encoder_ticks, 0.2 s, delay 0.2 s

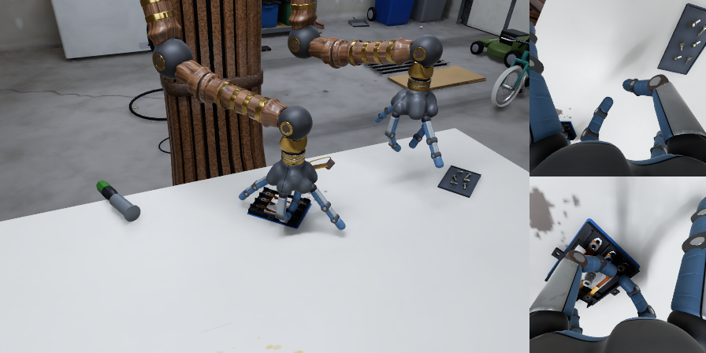R joints -19 12 -14 74 3 -86 79, 550 32 16, 0 0 -100, 70 -72 0, 11, tips 0 -15 163, 144 0 159, 0 16 162, -146 0 157. L joints -4 0 29 104 0 -104 -115, 490 433 129, 0 0 -100, 0 100 0, 33, tips 0 26 179, 146 0 157, 0 -26 179, -144 0 159. Torso joints 582. Base. Camera 1364 -362 745, -77 30 -56, 36 93 1
1830,2186,1888,2890,2081,1072,2942,11,0,-15,163,144,0,159,0,16,162,-146,0,157,2003,2043,2379,3237,2053,868,743,33,0,26,179,146,0,157,0,-26,179,-144,0,159,582,0,0,2048

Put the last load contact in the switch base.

1828,2187,1888,2889,2081,1071,2944,24,0,-22,163,146,0,158,0,22,163,-146,0,157,2003,2043,2379,3237,2053,868,743,33,0,26,179,146,0,157,0,-26,179,-146,0,157,582,0,0,2048
